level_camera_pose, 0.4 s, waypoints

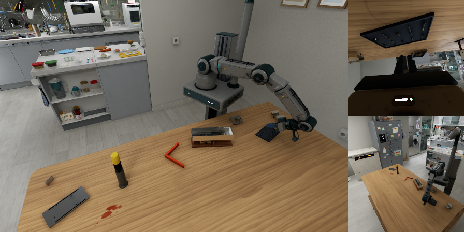R 602 744 902, -45 59 67, -85 -7 -52, 11. Base. Camera 811, -1 59 81, 100 2 0
R650686475455559567415493448011 B500500500

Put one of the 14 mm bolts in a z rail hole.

R651694476455558568416500445011
